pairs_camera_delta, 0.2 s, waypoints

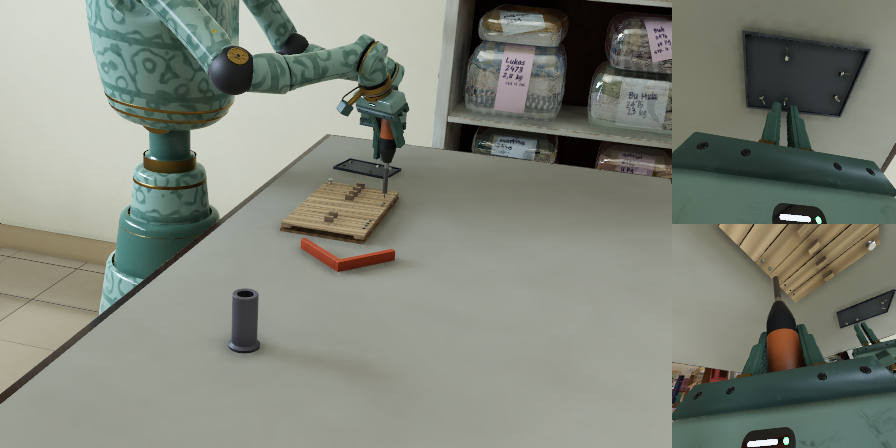R 121 -185 1923, 28 74 61, -70 -28 65, 37. L 115 -178 2271, -5 93 35, -83 -24 51, 10. Base. Camera 643, 6 -94 -34

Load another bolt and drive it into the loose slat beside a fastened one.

R: position x=+3 y=+3 z=+2 rotation rx=+0.2 ry=-0.3 rz=-0.8 grip=-37 | L: position x=-2 y=+7 z=+0 rotation rx=+6.2 ry=+0.6 rz=-3.0 | base forward=+0 left=-1 turn_left=+0.0
